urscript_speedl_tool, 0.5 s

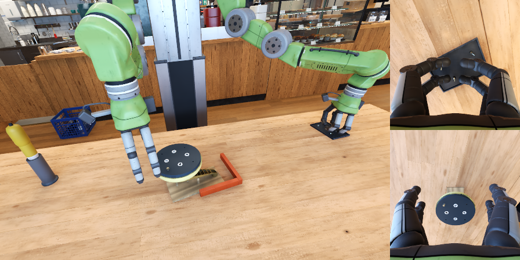R -146 272 340, 0 100 0, -40 0 92, 126, tips 18 -74 146, 18 74 147, -18 74 147, -18 -74 147. L 511 426 624, -18 98 6, 24 -1 97, 15, tips 18 15 130, 18 -15 131, -18 -16 131, -18 15 131. Base. Camera 437, -4 53 85, 100 7 0

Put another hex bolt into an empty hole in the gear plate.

speedl(in_tool([0.000, 0.000, 0.000, 0.00, 0.00, 0.00]), a=5) # right
rq_move(0) # right
set_thumb([0.000, 0.000, 0.000]) # right
set_index([0.000, 0.000, 0.000]) # right
set_middle([0.000, 0.000, 0.000]) # right
set_ring([0.000, 0.000, 0.000]) # right
speedl(in_tool([-0.001, 0.000, -0.002, 0.00, -0.01, -0.02]), a=5) # left
rq_move(226) # left
set_thumb([0.000, 0.000, 0.000]) # left
set_index([0.000, 0.000, 0.000]) # left
set_middle([0.000, 0.002, 0.000]) # left
set_ring([0.000, 0.000, 0.000]) # left
set_base([0.000, 0.000, 0.000])
